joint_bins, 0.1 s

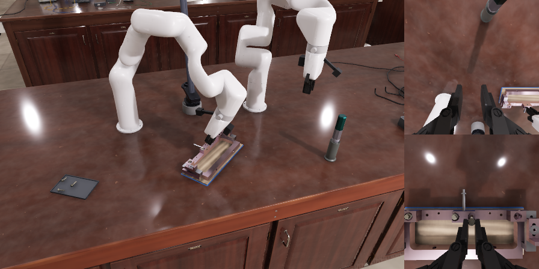R joints 72 28 -33 106 16 74 -10, 384 -19 89, -31 -25 -92, -65 76 2, 10. L joints 32 -35 -34 135 -19 75 -132, 390 394 270, 0 0 -100, 65 -76 0, 30. Camera 1365 -339 839, -78 23 -58, 28 96 0

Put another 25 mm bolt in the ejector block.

128 128 128 129 128 127 128 0 128 128 128 128 128 128 128 87
